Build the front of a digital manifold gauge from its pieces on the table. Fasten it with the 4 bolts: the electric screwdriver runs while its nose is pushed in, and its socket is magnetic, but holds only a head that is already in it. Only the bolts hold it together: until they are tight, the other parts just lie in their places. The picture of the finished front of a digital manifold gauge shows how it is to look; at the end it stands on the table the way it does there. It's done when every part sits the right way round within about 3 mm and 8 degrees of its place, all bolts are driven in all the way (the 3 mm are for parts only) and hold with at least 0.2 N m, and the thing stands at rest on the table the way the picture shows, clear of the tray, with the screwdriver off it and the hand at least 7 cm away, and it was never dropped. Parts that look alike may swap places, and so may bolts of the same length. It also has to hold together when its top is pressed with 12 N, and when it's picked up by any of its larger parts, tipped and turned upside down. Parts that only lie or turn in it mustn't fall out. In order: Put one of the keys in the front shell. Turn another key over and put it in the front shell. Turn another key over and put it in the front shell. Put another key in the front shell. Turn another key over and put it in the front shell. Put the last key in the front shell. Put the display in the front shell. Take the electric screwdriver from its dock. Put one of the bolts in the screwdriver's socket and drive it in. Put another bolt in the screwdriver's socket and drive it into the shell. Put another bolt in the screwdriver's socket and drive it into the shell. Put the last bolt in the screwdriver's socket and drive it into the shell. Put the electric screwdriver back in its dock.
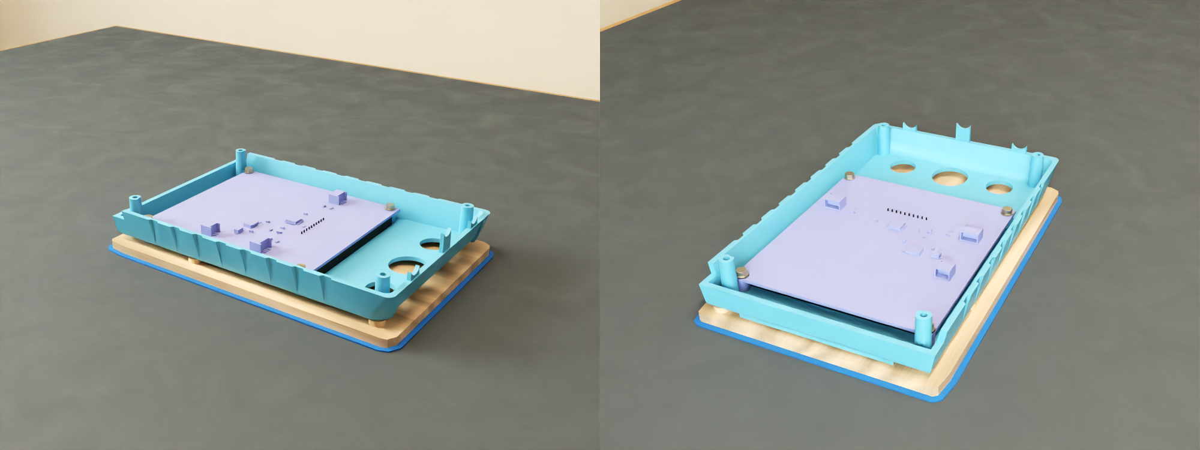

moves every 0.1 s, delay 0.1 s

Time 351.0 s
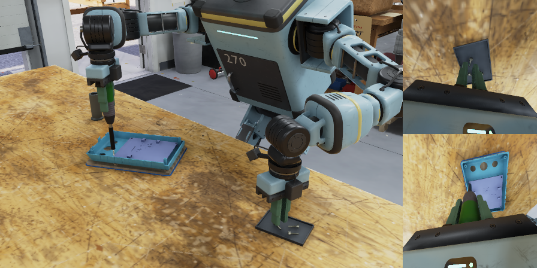C525 R434603505500600500522500598034e437561581 L543644428500600500587500549011e611577461

L500505500
L500505500
L500505500
L500506500
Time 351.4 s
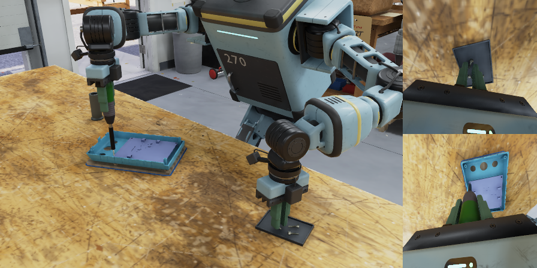C525 R434603505500600500522500598034e437561581 L542646428500600500587500550011e611578461

L500506500
L499505500
L499505500
L500500500
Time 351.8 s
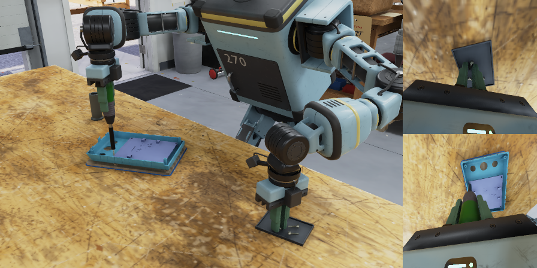C525 R434603505500600500522500598034e437561581 L542648428500600500587500550011e610578461

hold
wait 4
L500500501500500500489
hold
L500500500
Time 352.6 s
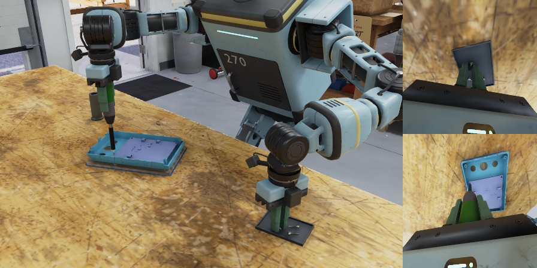C525 R434603505500600500522500598034e437561581 L542648428500600500587500550011e611578461

hold
hold
hold
hold
hold
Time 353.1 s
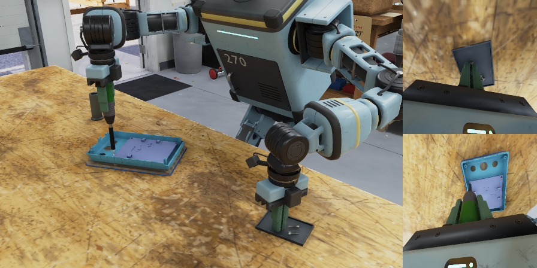C525 R434603505500600500522500598034e437561581 L542648428500600500587500550003e610578461

hold
hold
hold
hold
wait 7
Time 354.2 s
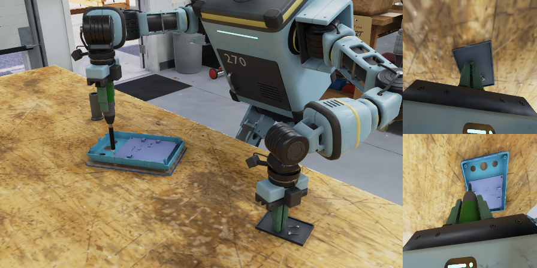C525 R434603505500600500522500598034e437561581 L542648428500600500587500550003e610578461

hold
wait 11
R500501500
R500503500
R499504500
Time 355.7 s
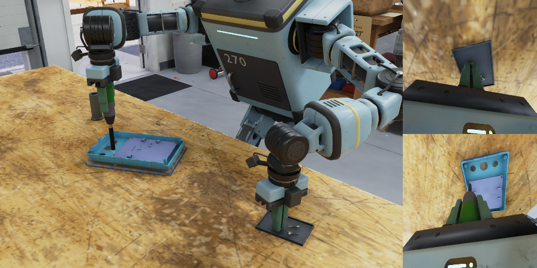C525 R434604505500600500522500598034e437561581 L542648428500600500587500550003e610578461

R499504500
R500504500
R501503500
R501503500
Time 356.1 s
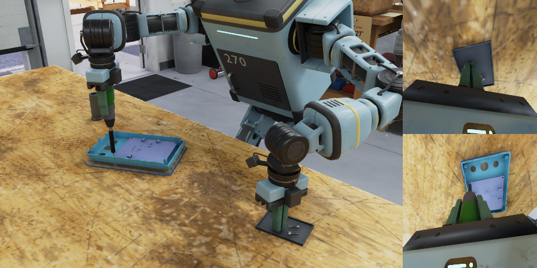C525 R434606505500600500522500598034e437562581 L542648428500600500587500550003e610578461

R500504500
R500504500
R500503500
R500503500
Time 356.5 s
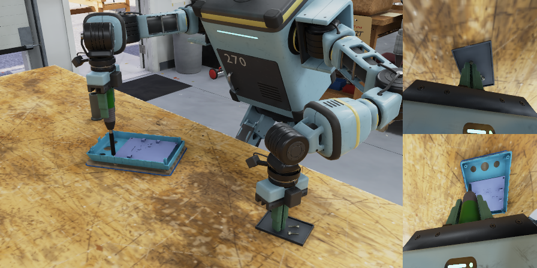C525 R434608505500600500522500598034e437563581 L542648428500600500587500550003e610578461

R500503500
hold
hold
R500501500
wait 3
R500502500
R500503500
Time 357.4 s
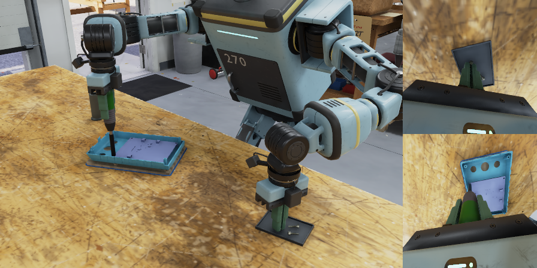C525 R434609505499600500522500598034e437564581 L542648428500600500587500550003e610578461

R500504500
R500504500
R500505500
hold
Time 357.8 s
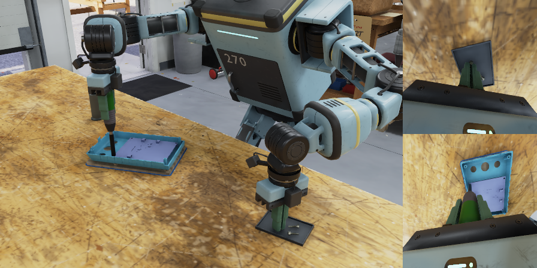C525 R434610505499600500522500598034e437564581 L542648428500600500587500550003e610578461

hold
R500505500
hold
hold
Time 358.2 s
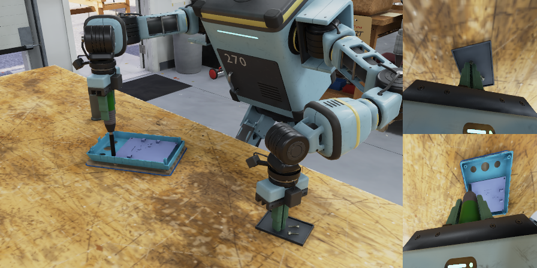C525 R434610505499600500522500598034e437564581 L542648428500600500587500550003e610579461

R500505500
hold
R500505500
hold
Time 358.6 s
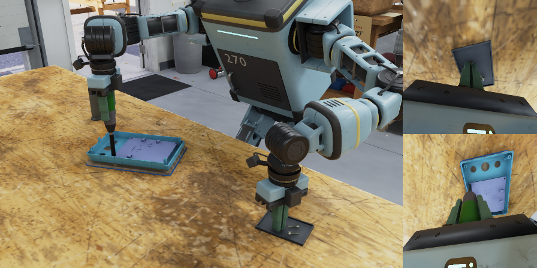C525 R434610505499600500522500598034e436565581 L542648428500600500587500550003e610579461

R500505500
hold
R500506500
hold
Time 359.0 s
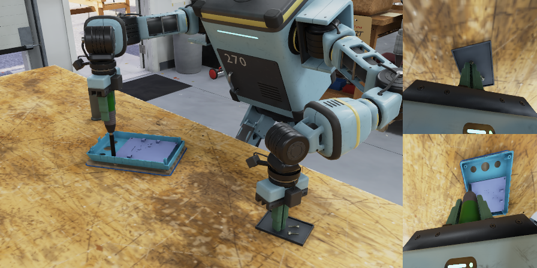C525 R434610505499600500522500598034e436565581 L542648428500600500587500550003e610578461

hold
hold
hold
R500505500
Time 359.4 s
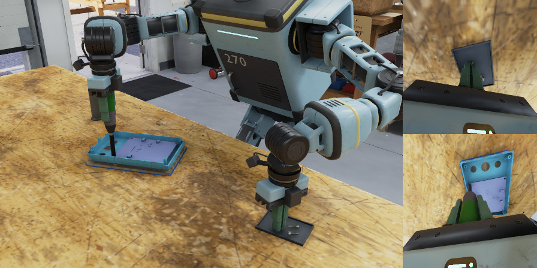C525 R434610505499600500522500598034e436565581 L542648428500600500587500550003e610578461

R500506500
hold
hold
hold
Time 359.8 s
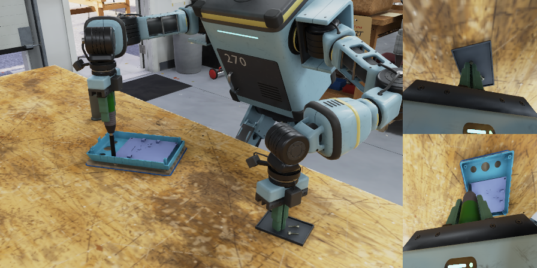C525 R434611505499600500522500598034e436565581 L542648428500600500587500550003e610578461

hold
R500506500
hold
hold
